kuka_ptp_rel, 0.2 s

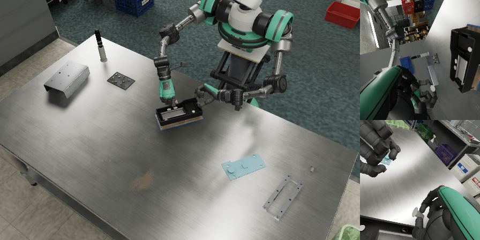R joints 81 25 -56 67 74 -70 -1, 658 -65 175, -11 13 -98, 79 61 -1, 2, tips 18 34 106, 18 59 107, 7 44 66, -10 42 59, -21 41 54. L joints 62 21 -26 74 99 -80 -128, 628 38 232, 61 -64 -47, 71 70 -5, 18, tips 17 -24 106, 17 -70 108, 7 -43 74, -10 -41 66, -22 -39 60. Torso joints 208. Base. Camera 1529 556 1349, -53 -35 -77, -55 83 -1

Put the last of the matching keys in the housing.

R: PTP_REL {A1 3.53, A2 -8.03, A3 0.32, A4 -10.88, A5 1.71, A6 -0.61, A7 -6.43}
R: GRIP(0.4)
L: PTP_REL {A1 1.92, A2 -3.45, A3 -0.19, A4 -7.58, A5 0.57, A6 -0.52, A7 -8.08}
L: GRIP(17.5)
